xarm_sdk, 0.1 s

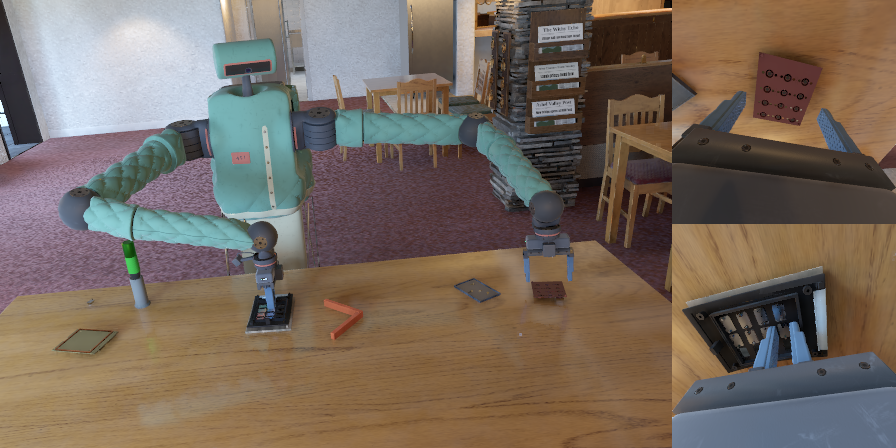R 635 53 27, 0 0 -100, -100 6 0, 18. L 689 847 51, 11 5 -99, 30 95 8, 100. Base. Camera 2022 223 828, -92 2 -38, 6 100 -8
right.set_servo_cartesian([635.3, 53.1, 27.2, -180.0, 0.2, -93.4])
right.set_gripper_position(136)
left.set_servo_cartesian([689.0, 846.7, 51.1, 175.2, 5.1, 162.3])
left.set_gripper_position(773)
base.move(0.0, 0.0, 0.0)

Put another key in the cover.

right.set_servo_cartesian([635.5, 52.7, 28.7, -179.9, 0.3, -93.4])
right.set_gripper_position(221)
left.set_servo_cartesian([689.1, 846.8, 51.0, 175.2, 5.1, 162.3])
